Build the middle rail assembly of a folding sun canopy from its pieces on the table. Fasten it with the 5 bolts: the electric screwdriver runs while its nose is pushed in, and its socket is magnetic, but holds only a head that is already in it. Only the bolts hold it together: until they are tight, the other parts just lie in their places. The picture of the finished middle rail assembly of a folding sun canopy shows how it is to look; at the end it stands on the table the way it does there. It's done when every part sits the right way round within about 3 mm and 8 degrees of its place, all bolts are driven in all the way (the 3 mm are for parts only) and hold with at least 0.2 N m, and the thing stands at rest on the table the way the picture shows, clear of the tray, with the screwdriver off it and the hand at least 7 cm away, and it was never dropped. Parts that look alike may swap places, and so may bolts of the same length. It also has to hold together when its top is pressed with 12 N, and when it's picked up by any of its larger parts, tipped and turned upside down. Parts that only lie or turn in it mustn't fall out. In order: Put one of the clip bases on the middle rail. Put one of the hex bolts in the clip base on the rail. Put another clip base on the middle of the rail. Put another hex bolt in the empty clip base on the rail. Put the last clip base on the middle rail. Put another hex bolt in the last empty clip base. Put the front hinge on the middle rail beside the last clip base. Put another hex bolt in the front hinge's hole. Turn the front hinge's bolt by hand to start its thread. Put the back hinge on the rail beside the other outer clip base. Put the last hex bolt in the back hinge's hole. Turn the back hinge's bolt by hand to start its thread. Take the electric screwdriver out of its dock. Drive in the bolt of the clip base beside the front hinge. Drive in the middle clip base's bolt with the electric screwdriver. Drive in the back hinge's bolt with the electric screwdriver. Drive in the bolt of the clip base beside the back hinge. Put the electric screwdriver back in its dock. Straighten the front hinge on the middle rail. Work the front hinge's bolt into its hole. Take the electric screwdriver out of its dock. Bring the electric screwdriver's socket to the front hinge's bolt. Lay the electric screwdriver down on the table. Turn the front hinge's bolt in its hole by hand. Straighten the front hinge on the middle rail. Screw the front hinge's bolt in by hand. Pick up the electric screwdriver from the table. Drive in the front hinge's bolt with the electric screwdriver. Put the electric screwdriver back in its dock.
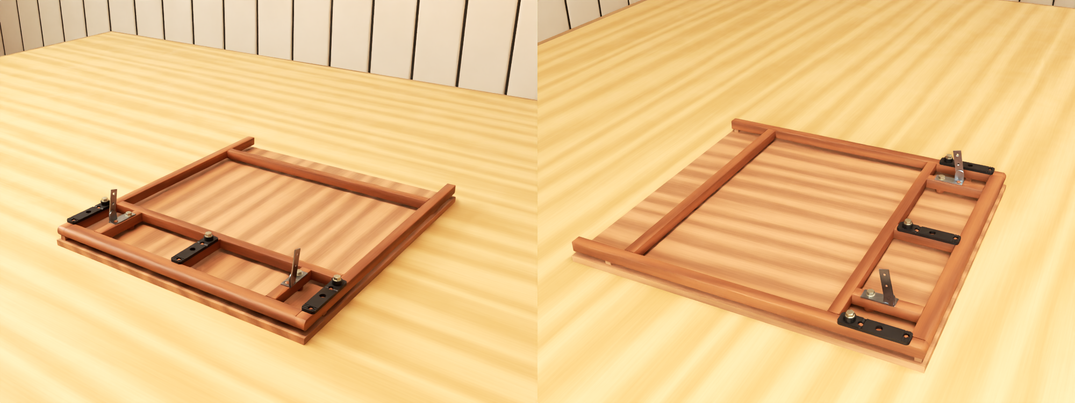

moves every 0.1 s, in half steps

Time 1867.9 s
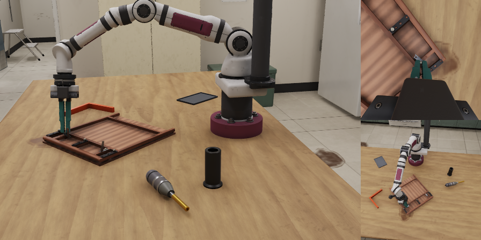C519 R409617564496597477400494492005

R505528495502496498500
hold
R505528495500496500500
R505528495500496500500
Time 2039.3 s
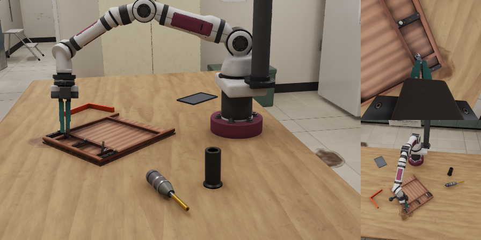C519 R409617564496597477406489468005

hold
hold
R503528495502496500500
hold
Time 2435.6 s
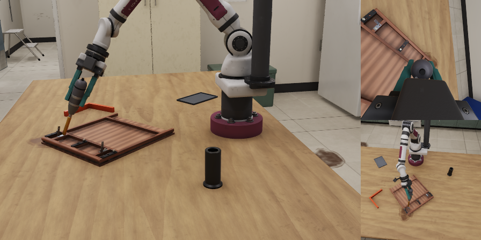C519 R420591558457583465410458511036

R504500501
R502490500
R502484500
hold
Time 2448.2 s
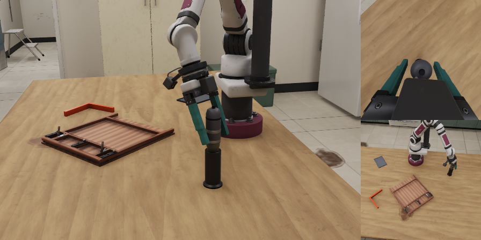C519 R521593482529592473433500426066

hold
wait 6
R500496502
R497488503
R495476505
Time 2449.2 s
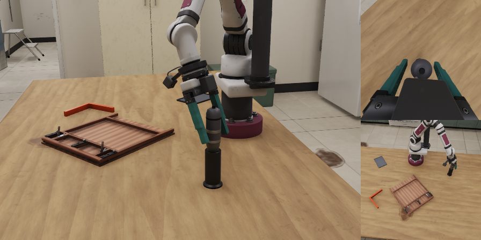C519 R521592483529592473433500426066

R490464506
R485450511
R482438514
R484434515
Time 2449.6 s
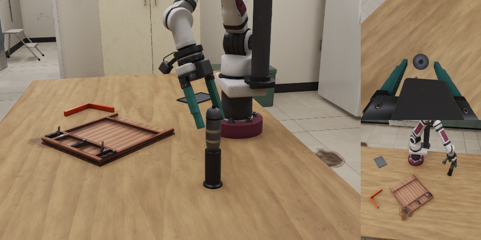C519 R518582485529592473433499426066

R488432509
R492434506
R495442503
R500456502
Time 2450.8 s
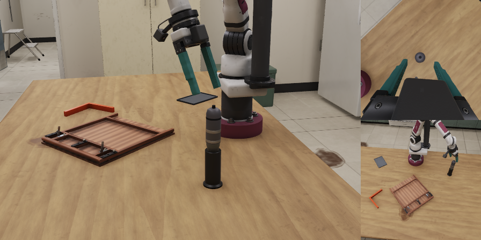C519 R516564486529592473433500426066

hold
hold
hold
hold
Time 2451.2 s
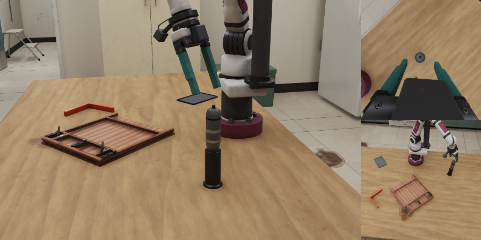C519 R516564486529592473433500426066

done
